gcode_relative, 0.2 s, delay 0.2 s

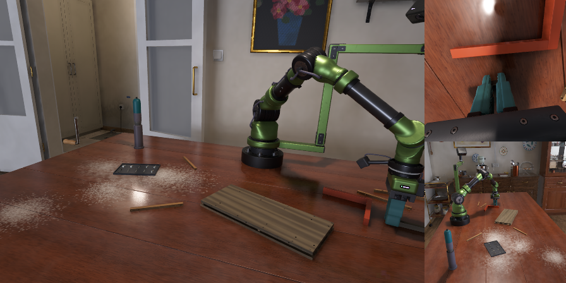R 330 379 14, 1 0 -100, -99 17 -1, 11. Camera 1030 119 371, -91 -30 -27, -32 95 3

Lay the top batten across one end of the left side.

G91 G1 X0.7 Y-2.0 Z17.4 A0.7 B-0.2 C-2.5 S8.5
